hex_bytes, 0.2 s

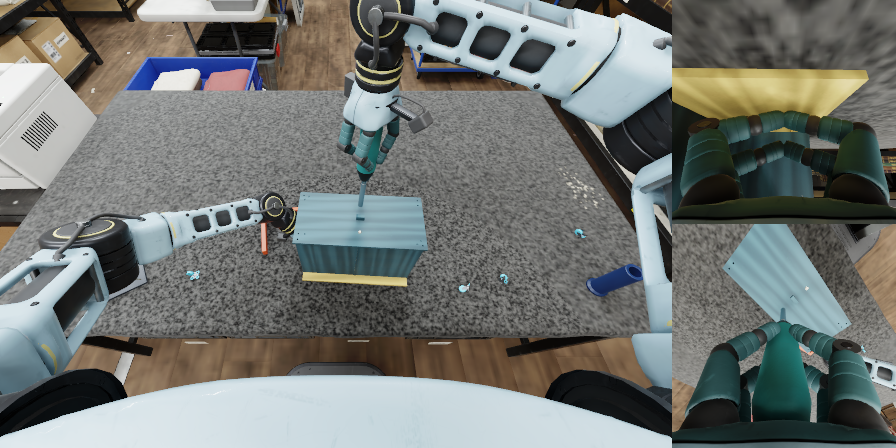R 53 336 350, -1 100 1, -71 0 -71, 8, tips 21 -11 129, 19 13 129, -19 6 128, -19 -8 128. L -12 662 343, 66 75 -4, 6 0 100, 0, tips 18 5 106, 19 -6 106, -19 -6 108, -19 6 108. Base. Head 0 58. Camera 1435, 0 85 53, 100 0 0

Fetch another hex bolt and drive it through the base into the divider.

80280480D800800800FFF8008008008008008008008008008008008007F98057FB800800800FFF800800800800800800800800800800800800800800800800800
